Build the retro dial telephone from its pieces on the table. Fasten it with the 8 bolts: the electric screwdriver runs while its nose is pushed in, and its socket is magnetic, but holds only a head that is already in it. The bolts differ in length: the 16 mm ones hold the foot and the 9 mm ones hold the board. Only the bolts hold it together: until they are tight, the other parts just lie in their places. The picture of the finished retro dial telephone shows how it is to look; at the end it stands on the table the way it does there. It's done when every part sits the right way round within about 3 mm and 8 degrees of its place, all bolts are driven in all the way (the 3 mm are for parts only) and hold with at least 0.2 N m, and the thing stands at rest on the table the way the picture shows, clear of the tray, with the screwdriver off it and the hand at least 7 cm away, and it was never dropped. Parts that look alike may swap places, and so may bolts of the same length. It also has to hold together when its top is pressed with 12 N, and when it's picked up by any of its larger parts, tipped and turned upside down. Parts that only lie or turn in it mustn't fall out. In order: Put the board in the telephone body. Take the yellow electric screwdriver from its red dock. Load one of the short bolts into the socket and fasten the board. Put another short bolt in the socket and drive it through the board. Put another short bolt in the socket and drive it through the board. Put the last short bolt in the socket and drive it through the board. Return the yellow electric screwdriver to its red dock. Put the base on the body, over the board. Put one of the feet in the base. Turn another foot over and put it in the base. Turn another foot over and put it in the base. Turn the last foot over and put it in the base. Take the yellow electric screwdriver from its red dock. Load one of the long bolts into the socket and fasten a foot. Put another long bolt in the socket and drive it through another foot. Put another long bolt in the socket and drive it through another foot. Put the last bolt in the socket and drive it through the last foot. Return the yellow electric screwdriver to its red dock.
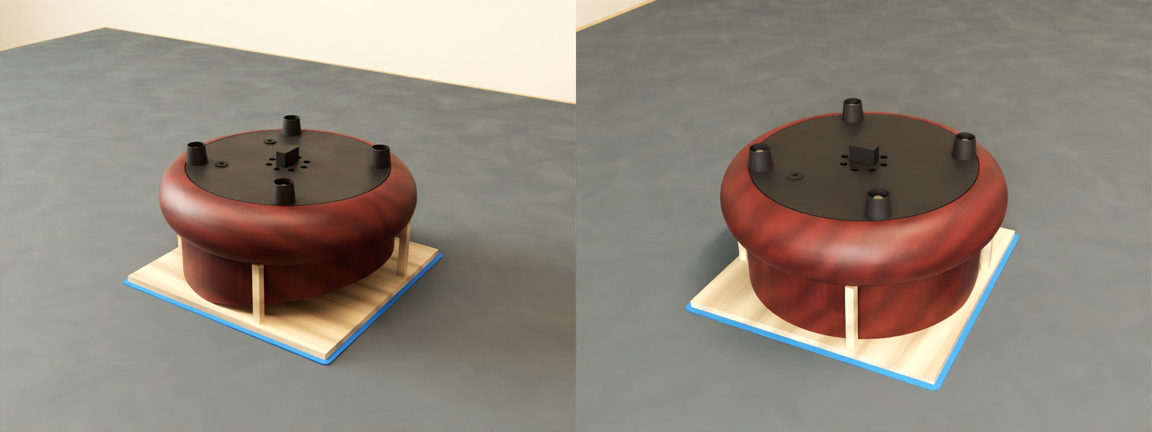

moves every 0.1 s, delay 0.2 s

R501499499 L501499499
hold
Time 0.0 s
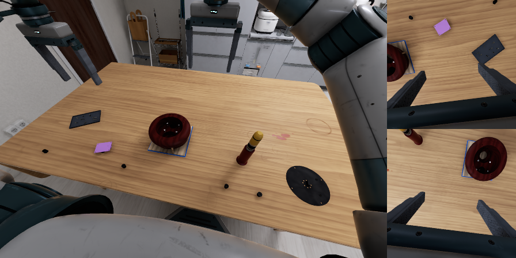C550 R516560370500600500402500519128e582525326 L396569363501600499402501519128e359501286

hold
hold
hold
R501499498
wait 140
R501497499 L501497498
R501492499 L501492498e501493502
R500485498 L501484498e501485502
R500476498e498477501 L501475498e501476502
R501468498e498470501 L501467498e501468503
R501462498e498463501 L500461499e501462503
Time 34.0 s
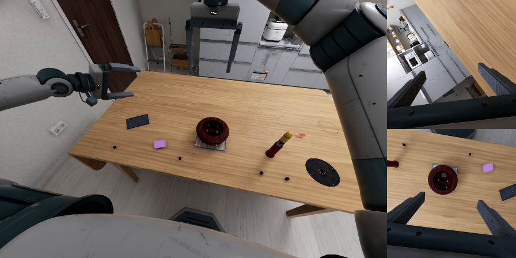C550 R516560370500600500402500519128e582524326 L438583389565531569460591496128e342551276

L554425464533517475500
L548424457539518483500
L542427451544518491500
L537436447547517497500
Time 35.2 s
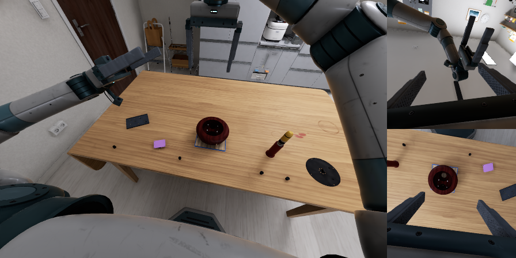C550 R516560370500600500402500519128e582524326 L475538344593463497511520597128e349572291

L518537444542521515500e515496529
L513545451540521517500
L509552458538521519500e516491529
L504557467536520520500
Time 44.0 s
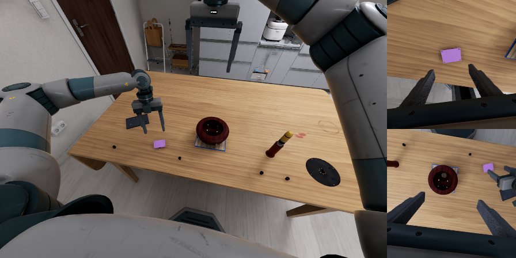C550 R516559370500600500402500519128e582524326 L450642357506595471598500518083e377567328

L500519500
hold
hold
hold
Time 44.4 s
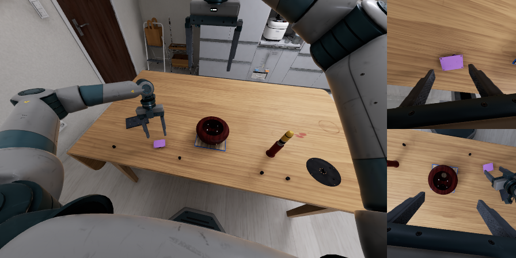C550 R516559369500600500402500519128e582523326 L450651357507594466598500518083e379572329

hold
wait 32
L501500498502500501500
L501503497505500502500
L502509495511500503500
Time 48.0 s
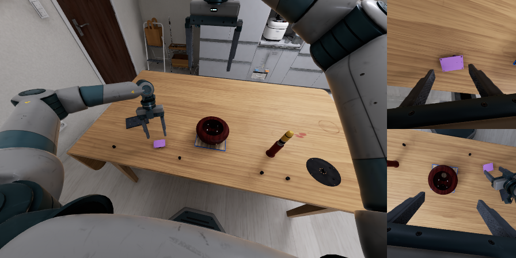C550 R516559370500600500402500519128e581524326 L450651357507594467598500518083e379572329

L503515492519500504500
L504520491524500504500
L504521491524500503500
L504521492519500502500
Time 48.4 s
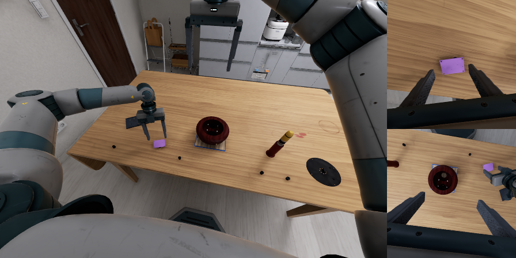C550 R516559370500600500402500519128e581524326 L450656356502598482598501519083e376572326

L503520494512500501500
L503518497
L502514498
L501509499
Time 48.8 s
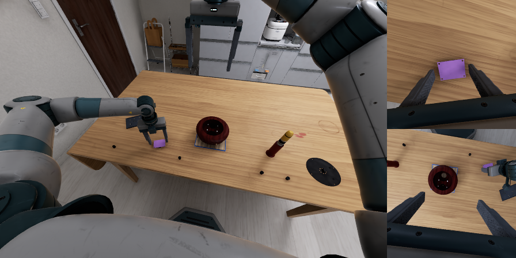C550 R516559370500600500402500519128e581524326 L451662354500600499598500519083e374576324

hold
L500501498501500500477
L501500499
hold
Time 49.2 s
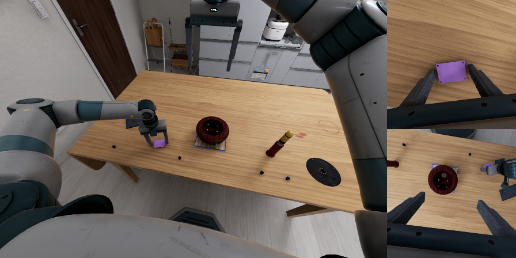C550 R516559370500600500402500519128e581524326 L451665354500600500598500519067e374577324

L501499499
hold
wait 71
R502500497500500500496 L501498499
R507503494500501500500e509495497 L501494499
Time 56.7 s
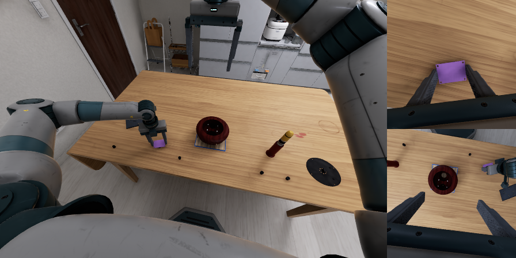C550 R516559370500600500402500519128e581524326 L451665354500600500598500519066e374577324

R514507489500502500488e521491493 L502488499500502500500
R525513481500503500500e537487487 L506480498500508500500
R535518474500504500488e549485481 L513474496500516501500
R543523468500505501500e556485476 L524471494500529501500
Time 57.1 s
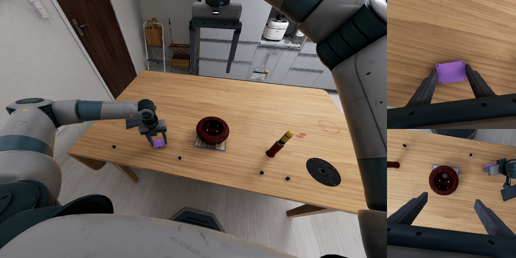C550 R519561367500600500402500521114e587522324 L452663354501600500599499517066e374576324

R547525466500505501489 L534470493500541501500e524487523
R549527464499505501500 L541471492500549500500
R549527464499505500489 L545471491499553500500
R548527463499506500500 L546472491499555500500
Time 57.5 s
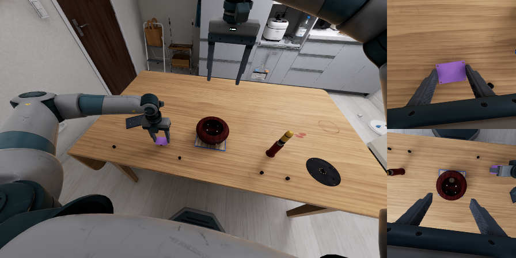C550 R532569358500600501403499526091e606518317 L460654352500600500598500479066e380572330

R548526463499506500489e551516473 L546472491500556500500e539485529
R548525463499506500500 L546471491500556500500
R549526465499505500495 L545472491500556500500
R549526469500505500500 L545474494500556500500
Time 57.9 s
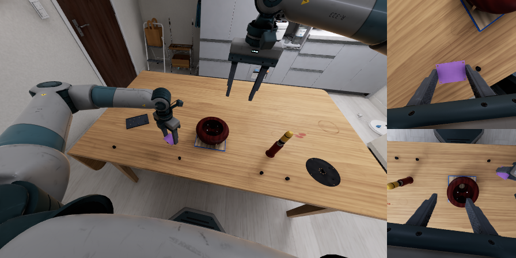C550 R547578347500600500405499532070e622523308 L475645350500600500568500427066e391568338

R551527475500505500500 L545479500500556500500
R553527484500506500500 L545485509500556500500e545488520
R555528491499506500500 L545491517500556500500
R557528497499506500500e535521466 L545495523500556500500
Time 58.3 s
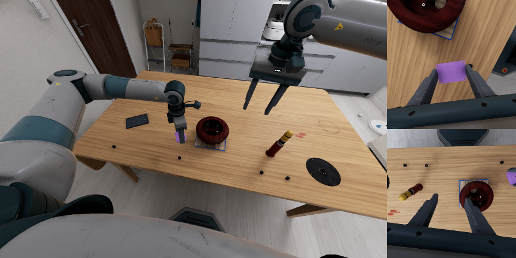C550 R563586339499600501407499537065e637530298 L489638350500600500513500401066e404563346

R558528499499505500500 L545496526500557499500
R558527500500505499500 L546496527500557499500
R558527500500506499500 L546496527500557499500
R558527500500506499500 L545497528501556499500
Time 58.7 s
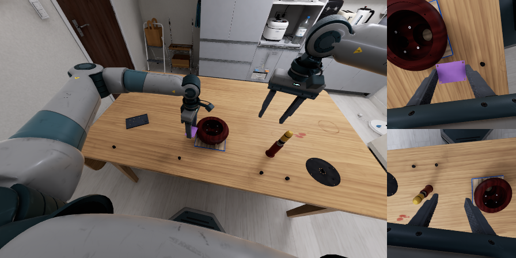C550 R581596339499600500410499543065e648537286 L503637357500600499453499412066e418561351

R558527501500506499500 L544497528501556499500
R555527500500505500500 L544497528501556499500
R550524500501505500500 L543498527501555499500
R539519500e511509479 L539501524501550499500
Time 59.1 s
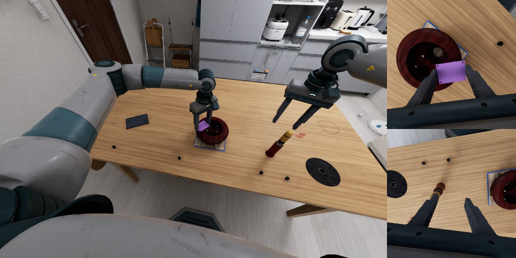C550 R600605340499600500413499548065e656543276 L517637367501600499411500455066e433560354

R528512499501503499500 L533504520501542499500
R515506499 L522507513501529499500
L512507508501517500500
L504505503501508500500
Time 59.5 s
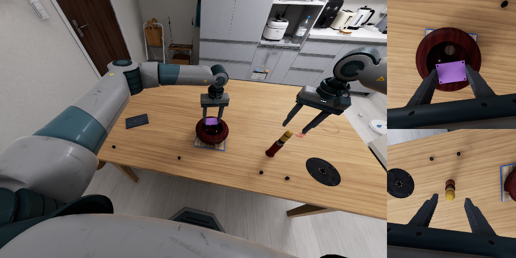C550 R610610340499600500414499552065e659545269 L528637374501600499400501502066e445560354

hold
R499499499
hold
hold
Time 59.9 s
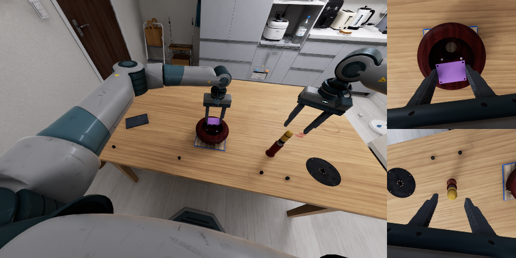C550 R611610340500600500414499552065e659545269 L530639375501600499400501509066e447561354

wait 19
R499500499 L499500499
R498503499 L499502500501500500500
R498508499 L498505501
R497518499 L497511501501500501500
R497528499 L496517501501500501500
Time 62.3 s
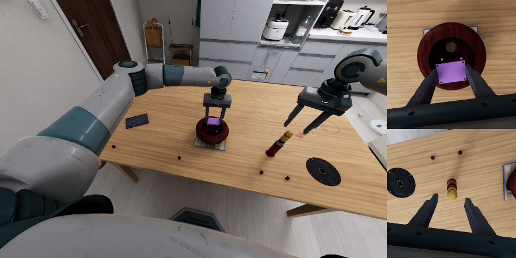C550 R611611340500600500414499552065e659546269 L530639375501600500400501509066e447561354

R497538499 L497523500501500501500
R498543500500500500497 L497526500
R498545499500500500507 L498525499
R499543499500500500490 L499522499501501500500
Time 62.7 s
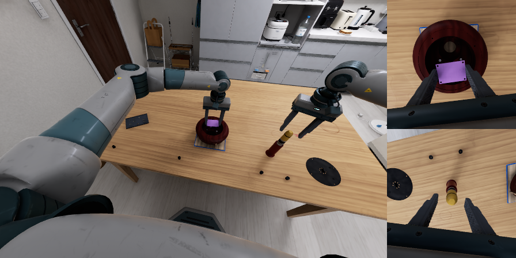C550 R610621340500600500415500552062e659550270 L529646375499600501400499509066e448565354

R498537498501500500489 L500518499501503500500
R498529498500500500489 L500514499501505500500
R499520499 L501510500500507500500
R499512500 L501507499500507500500
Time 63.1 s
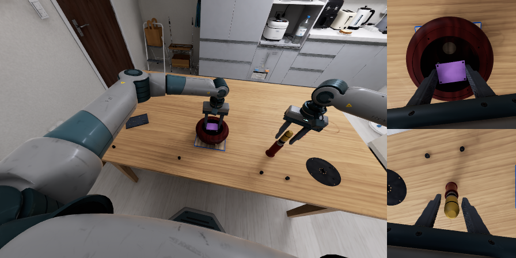C550 R610634339500600500415500552046e659556270 L529652375499600501401499511066e449568353

R499506500 L501505499
hold
hold
R499499499
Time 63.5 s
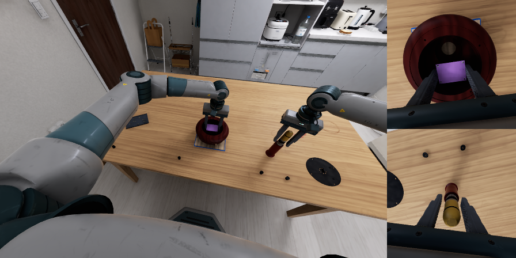C550 R610638340499600500415500552046e658558271 L530654375499600501401499517066e450569353

R499499499501500500460
R499499499501500500460
R499499499500500500460
R499499499500500500490e499497503
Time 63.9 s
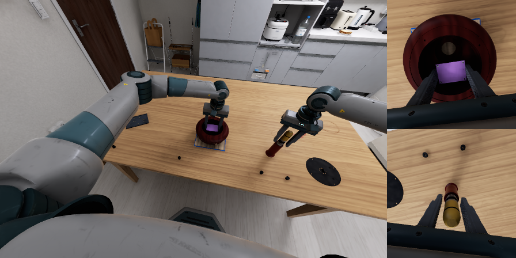C550 R610638340499600500415499552029e659558270 L530654376499600501401499517066e450569353

R499499499500500500490 Le501499500
R499499499500500500490
hold
hold
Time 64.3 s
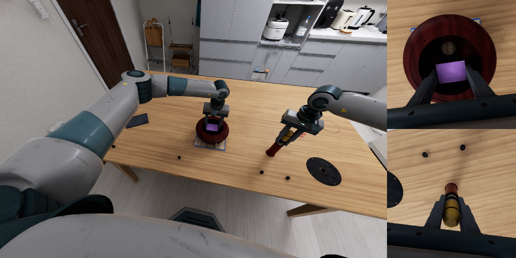C550 R610637340499600500415499552029e659556270 L530654376499600501401498517066e450568353

hold
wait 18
L499501499500500499514
L499500499500500499505
hold
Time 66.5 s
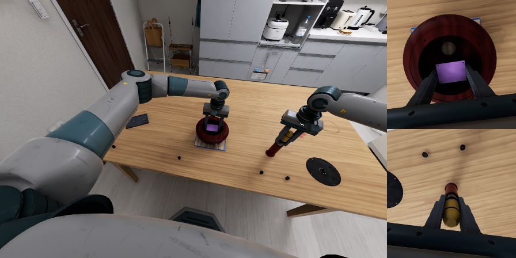C550 R610638340499600500415499552029e659556270 L530654375499600501402499517078e450568353

L499499500
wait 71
R499498499 L499498499
R499495499 L499495499
R499490499 L499490499
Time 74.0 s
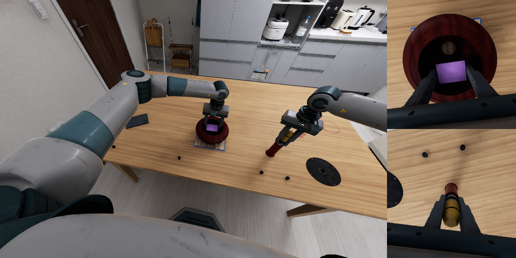C550 R610638340499600500415499552029e659556270 L530655376499600501401499517071e450569353

R499480499 L499480499
R499469499 L498471499
R498458499 L496463500
R498449499 L491460501500499500493
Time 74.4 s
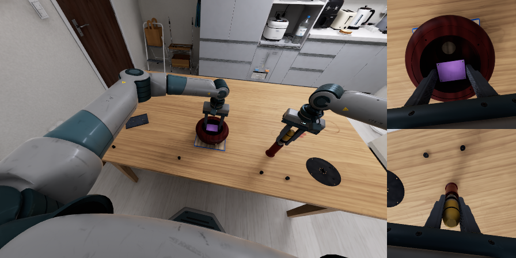C550 R610633339499600500415499552029e659554270 L529650375499600502401499517071e449566353

R498442499 L480466504500496500500
R496441499 L466474507500493500490
R488445500 L452486510499490499500
R477453501 L442494513500488499490
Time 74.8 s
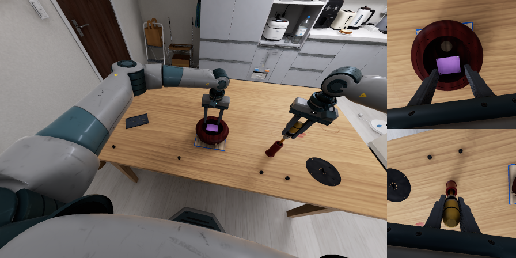C550 R610617340499600501415499552029e659548269 L525639377499600502401499514054e443560354

R462465503 L436500514499486499500
R450475504 L434503515500486500491
R441483505e476487540 L433503516500485500500
R437487505 L434503515500486500490
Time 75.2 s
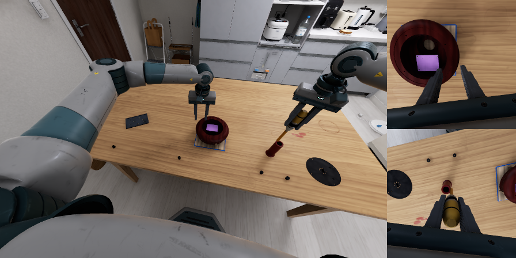C550 R601605340499600500415499552029e656543275 L507638381500600501400500500035e426559353

R434488504 L433502516500486500500
R433488504500500500500 L434502515499486500491
R433488503 L434501515500485500500
R434488504e460489544 L435502514500485500494
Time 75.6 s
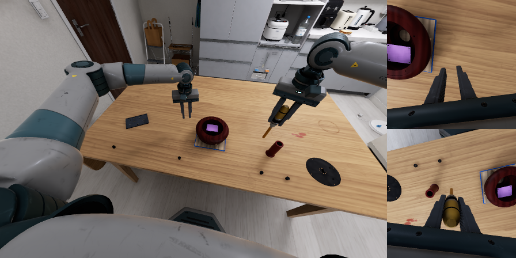C550 R581601342500600500415500552029e647539288 L486640386500600501401501485016e410559348

R435488504 L435502514500486500500e460498483
R435488505 L435503515500486500500
R435488505 L435502515500486500500
R435488505 L435502515500486500500
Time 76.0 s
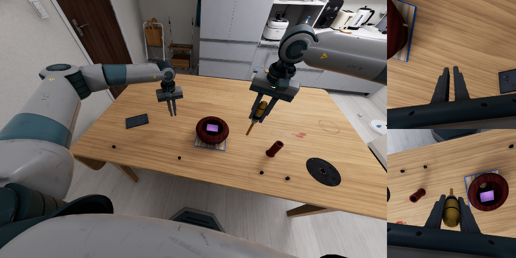C550 R561598343500600500415500552029e634535302 L466640391501600501405501469010e396559342

R435488505e449488536 L436502514500486500500
R435488504 L436502514500485500503
R435488504 L436502514500485500500
R436489504 L435503515500486500500
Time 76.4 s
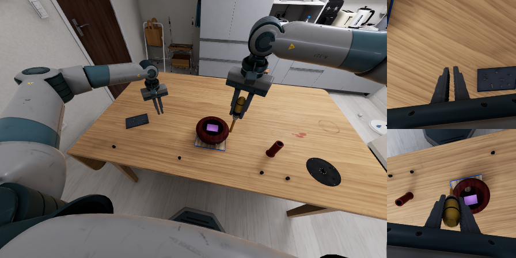C550 R540595345500600500415500552029e619532313 L446642396501600501411501455012e385559336

R436489504 L435503515500486500496
R436489504 L435502515500486501500
R435489504e439490520 L436501514500486501500
R435488504 L436501514500486501500
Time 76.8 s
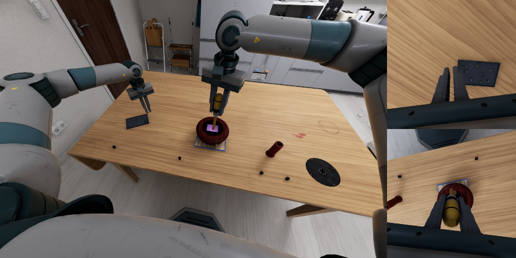C550 R520592347500600499415500552029e601529322 L425644401501600500419501441009e378560330

R437488504 L437502513500486500500
R441489503 L441502512501487500500
R452491503 L452501510501489500500
R466493501 L465500507501492501500
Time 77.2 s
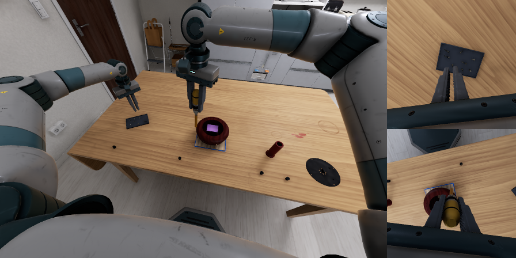C550 R500589348500600499414500552029e582526326 L405645405501600500429501430009e374561327

R481495500 L480499503
L492498501500498501500
hold
hold
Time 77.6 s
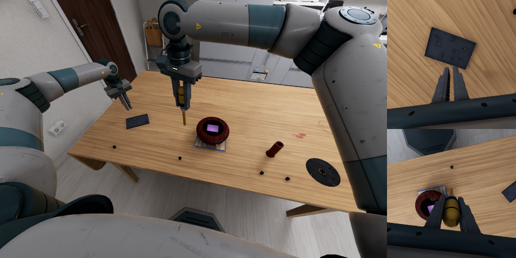C550 R491588349500600500414500552029e574525327 L396645407501600501434501425009e373561326

hold
hold
hold
hold
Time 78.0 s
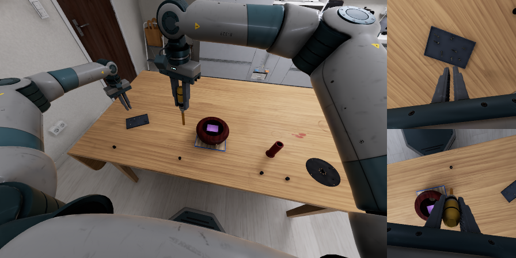C550 R490588349499600500414500552029e573525327 L396645408501600500434501425009e373561326

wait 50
L501499498500495500500
L501499497500489500500
L501500496500476500500
L501501494500464500500
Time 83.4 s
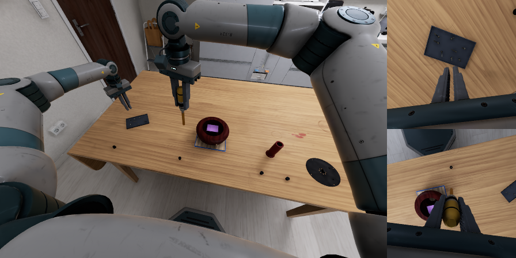C550 R491588349499600500414500552029e573525327 L396645407501600500437501422009e373561326

L502503493500454500500e499500499
L502504492500448500500
L502504492500445500500
L502503492500443500500
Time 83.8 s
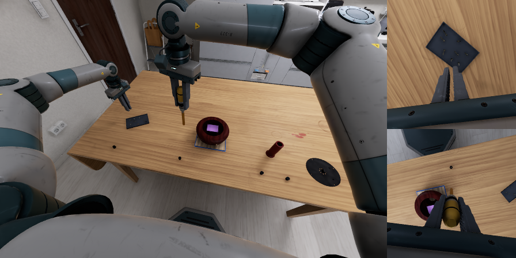C550 R491587349499600500414500552029e573525327 L396646406501600500476500403009e372560325

L502504492500443500500
L502504492500443500500
L502504492500443500500
L502504492500443500500
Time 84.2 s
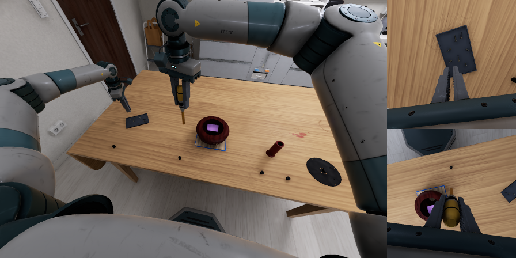C550 R491586349499600500414500552029e573525327 L397647404501600500537500407009e371560324

L503504492500443501500
L503504492500443501500e500500500
Re498499501 L502504492500443500500
L502504492500443500500e499500499
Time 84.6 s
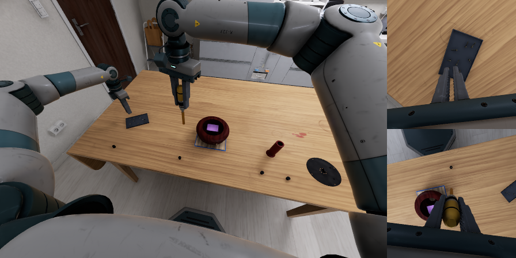C550 R491586349499600500414500552029e573525327 L398649402500600500584500446009e370561323

Re498498501 L502503492500443500500
L502504491500443500500e499506498
L502503492500443500500
L502504491500443500500
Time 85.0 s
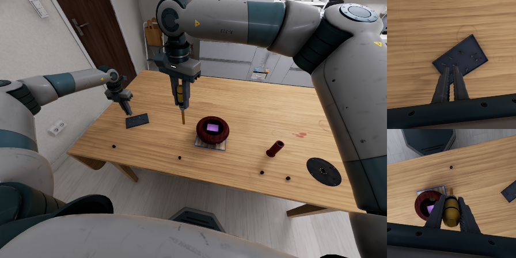C550 R491587349500600500414500552029e573525327 L398651400500600500600500505009e369561322

L502504491500443501500
L502504492500443501500
L503504492500443500500
L503504492500443500500
